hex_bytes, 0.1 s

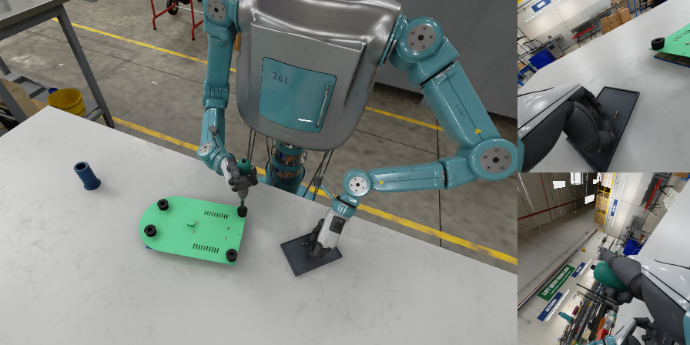R 50 500 413, 89 -42 -18, -20 0 -98, 0, tips 64 96 78, 21 30 75, 5 30 61. L 197 724 339, -27 96 5, 21 1 98, 4, tips 17 -33 106, 18 -61 108, 6 -43 74. Base. Camera 1490, 5 77 64, 100 -7 0

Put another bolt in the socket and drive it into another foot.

7FA7FB804800800800FFF800800800800800800800800800800800800800800800F62800800800800800800800800800800800800
